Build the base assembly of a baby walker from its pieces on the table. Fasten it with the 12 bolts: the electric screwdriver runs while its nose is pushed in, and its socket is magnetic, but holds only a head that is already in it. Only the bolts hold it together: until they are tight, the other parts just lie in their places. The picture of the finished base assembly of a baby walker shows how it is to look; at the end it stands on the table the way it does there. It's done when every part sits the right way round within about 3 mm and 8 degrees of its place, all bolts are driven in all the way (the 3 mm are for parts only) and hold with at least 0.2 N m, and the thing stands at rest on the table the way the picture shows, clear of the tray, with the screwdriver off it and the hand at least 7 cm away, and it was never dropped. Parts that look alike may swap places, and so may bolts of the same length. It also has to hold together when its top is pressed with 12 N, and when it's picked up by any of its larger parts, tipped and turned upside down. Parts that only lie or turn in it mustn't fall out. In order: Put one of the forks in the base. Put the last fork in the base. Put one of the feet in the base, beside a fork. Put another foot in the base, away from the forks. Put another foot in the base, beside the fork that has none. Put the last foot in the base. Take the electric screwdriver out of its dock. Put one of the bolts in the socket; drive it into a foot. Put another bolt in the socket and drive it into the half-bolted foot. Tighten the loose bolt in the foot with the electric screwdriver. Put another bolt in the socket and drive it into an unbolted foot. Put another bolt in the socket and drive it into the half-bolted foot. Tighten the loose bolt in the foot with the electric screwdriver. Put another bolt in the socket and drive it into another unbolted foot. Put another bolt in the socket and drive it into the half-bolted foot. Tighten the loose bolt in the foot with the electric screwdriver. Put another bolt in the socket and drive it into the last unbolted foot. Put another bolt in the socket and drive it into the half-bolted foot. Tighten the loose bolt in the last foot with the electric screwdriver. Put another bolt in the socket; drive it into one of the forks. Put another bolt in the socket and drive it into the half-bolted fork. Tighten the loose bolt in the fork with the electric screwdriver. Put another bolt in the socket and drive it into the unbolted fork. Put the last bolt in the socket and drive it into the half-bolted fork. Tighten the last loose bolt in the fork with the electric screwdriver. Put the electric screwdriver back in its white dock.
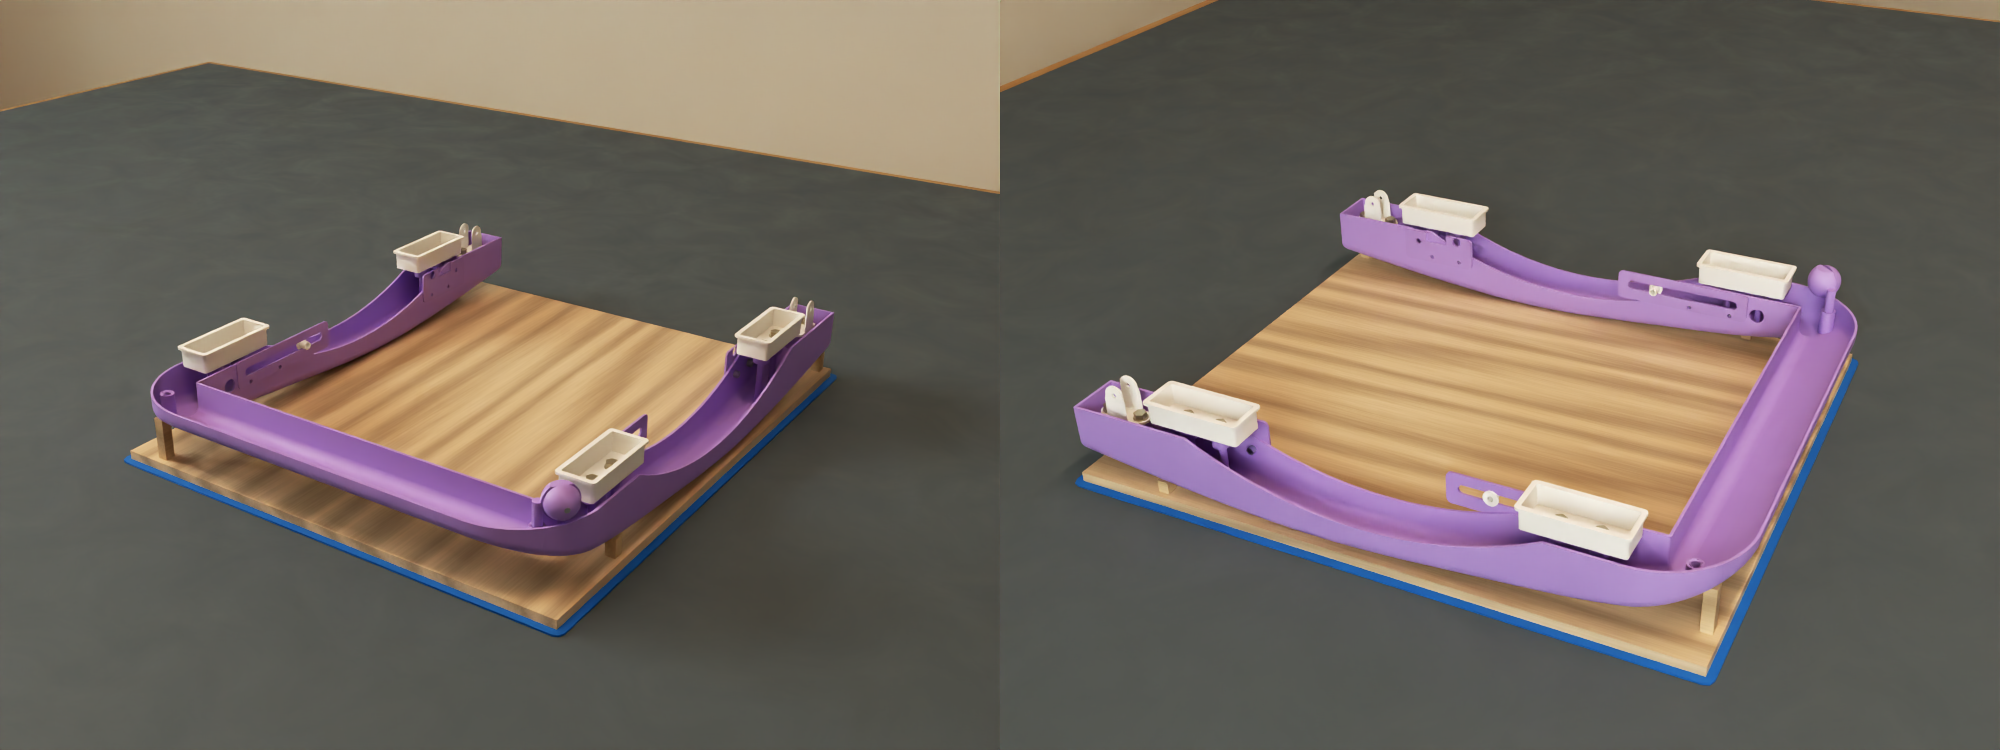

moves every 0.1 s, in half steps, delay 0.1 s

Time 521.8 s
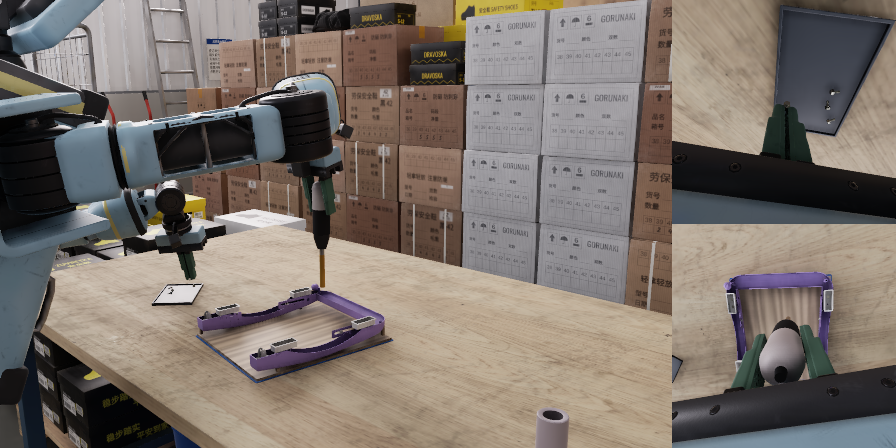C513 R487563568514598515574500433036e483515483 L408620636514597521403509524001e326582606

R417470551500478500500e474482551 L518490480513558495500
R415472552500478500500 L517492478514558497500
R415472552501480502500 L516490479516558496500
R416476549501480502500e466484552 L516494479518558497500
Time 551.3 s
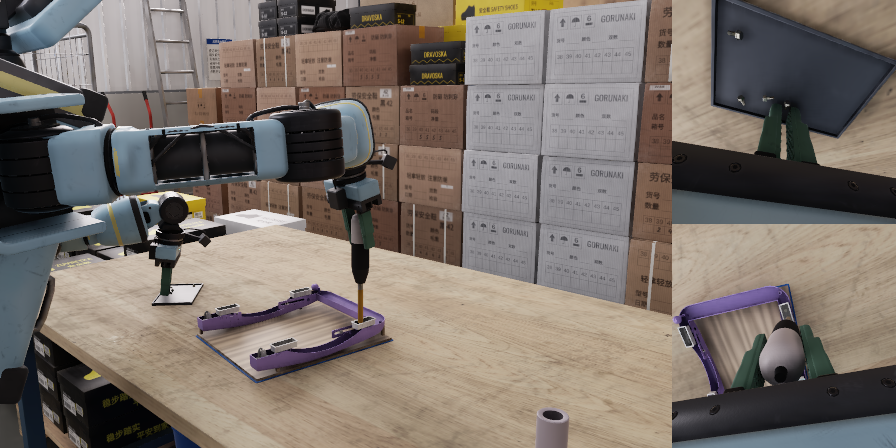C513 R510578549517598512557500418036e488522466 L390629633484599498509500400007e328583604

hold
hold
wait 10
R498498501
hold
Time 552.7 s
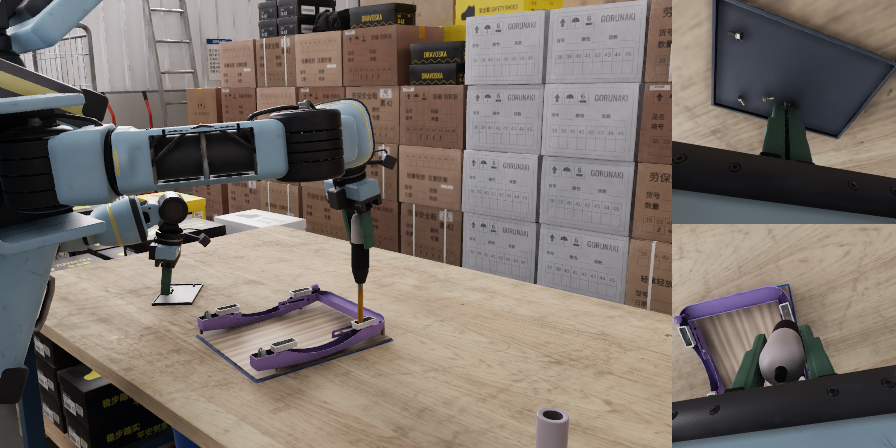C513 R510578549517598512557500418036e488522466 L390629633484599499509500400001e328583604

R498500501
R498502501
R500504500
R499502503
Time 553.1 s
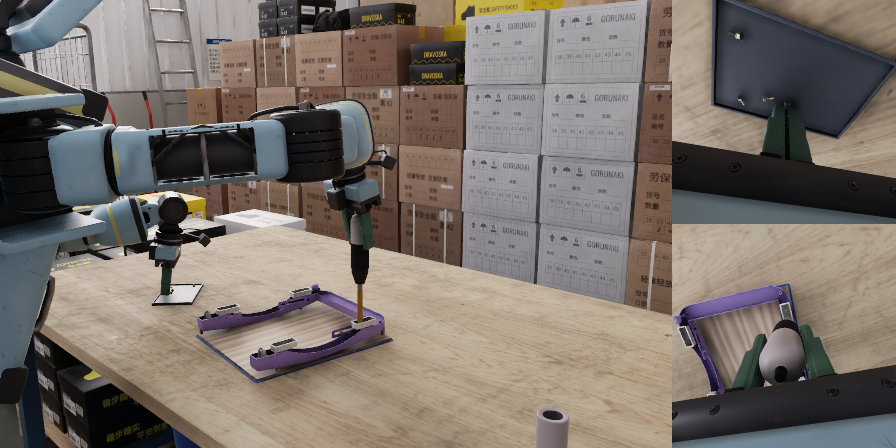C513 R510578549517598512557500418036e488522466 L390629633484599499509500400001e328583604

hold
R499498498
R500498496
R502498499
